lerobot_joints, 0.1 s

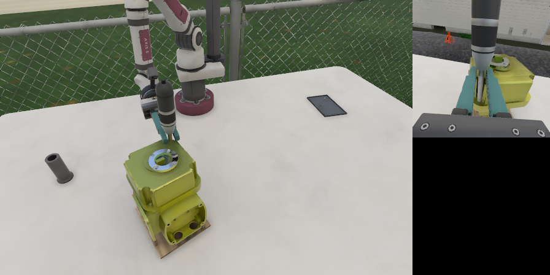R joints 40 35 138 101 92 -22, 437 -128 205, 97 17 -15, 17 -99 0, 16. Camera 866 -125 561, -74 15 -65, 22 97 -4
{"j1.pos": 39.9, "j2.pos": 35.4, "j3.pos": 138.1, "j4.pos": 101.4, "j5.pos": 91.7, "j6.pos": -22.0, "grip.pos": 21}

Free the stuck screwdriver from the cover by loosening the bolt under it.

{"j1.pos": 37.5, "j2.pos": 34.9, "j3.pos": 140.6, "j4.pos": 107.6, "j5.pos": 92.8, "j6.pos": -24.4, "grip.pos": 21}
